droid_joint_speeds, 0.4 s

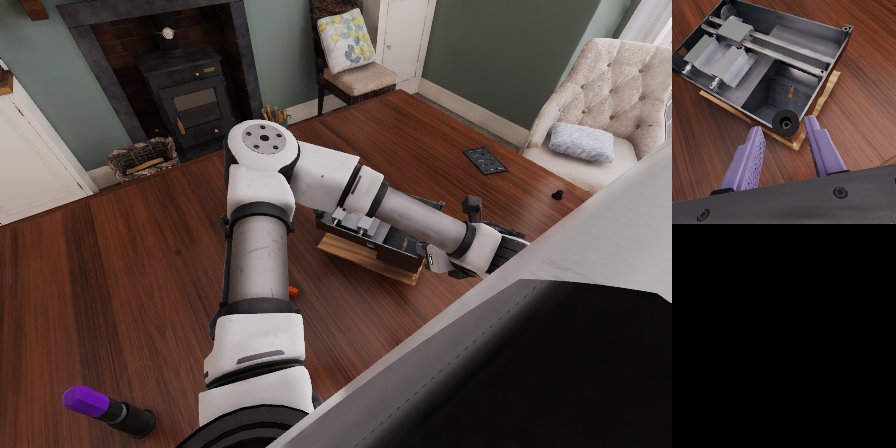R joints 20 101 104 126 126 99 -127, 447 -440 182, 65 -26 -71, -36 -93 1, 40. Torso joints 670. Base. Head -35 48. Camera 235 -45 699, 55 -38 -74, -57 -82 0

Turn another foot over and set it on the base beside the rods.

[-0.01, 0.09, -0.05, 0.02, -0.10, -0.02, 0.01, 0.63, -0.009, 0.000, 0.000, 0.000, 0.00, 0.00]
